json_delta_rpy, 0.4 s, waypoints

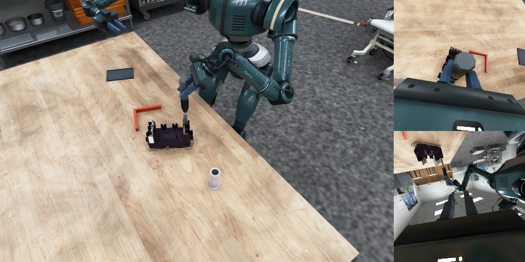R 400 -383 1062, 0 98 -20, -100 0 0, 22. L 535 77 1017, 56 -48 -68, -65 -76 0, 29. Base. Camera 1113 580 1654, -53 -40 -75, -60 80 0

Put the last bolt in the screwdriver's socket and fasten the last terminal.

{"right": {"rotation": {"roll": 0.0, "pitch": 0.1, "yaw": -0.1}}, "left": {"position": {"x": 0.0, "y": 0.0, "z": -10.0}, "rotation": {"roll": 0.1, "pitch": 0.2, "yaw": -0.2}, "grip": 0.00}, "base": {"forward": 0.1, "left": 0.4, "turn_left": 0.0}}
